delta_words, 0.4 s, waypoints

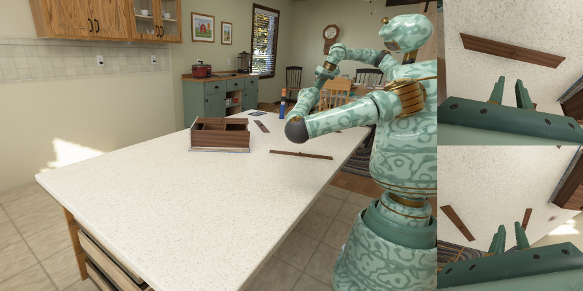R 557 183 1414, -30 93 24, -90 -19 -39, 20. L 415 360 1144, 13 91 40, -95 0 31, 23. Base. Camera 1240, 0 35 94, 100 0 0

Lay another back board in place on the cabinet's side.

R right 0 L left 1 down 97 away 1 tipright 1 B500500500
